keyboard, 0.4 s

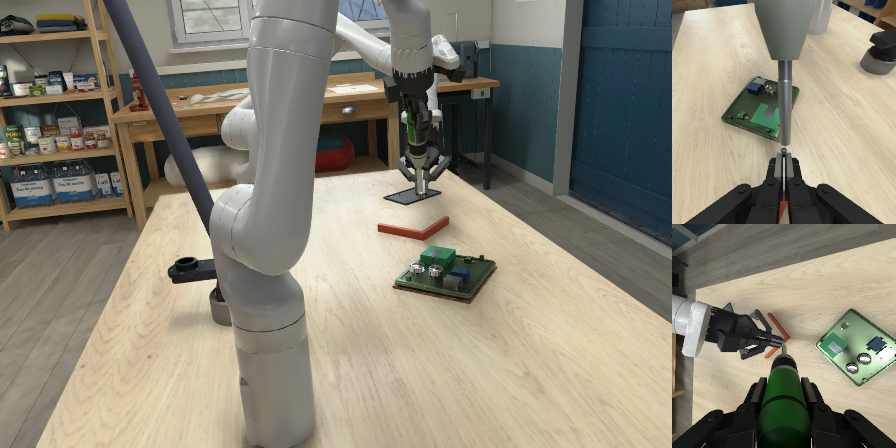R 146 206 1092, 10 88 46, 18 44 -88, 37. L 170 366 1205, -13 72 -68, -98 1 19, 2. Camera 1265, -2 34 94, 100 7 0

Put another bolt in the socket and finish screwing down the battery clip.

R> x9 L> a1 r2 s2 k1 x2
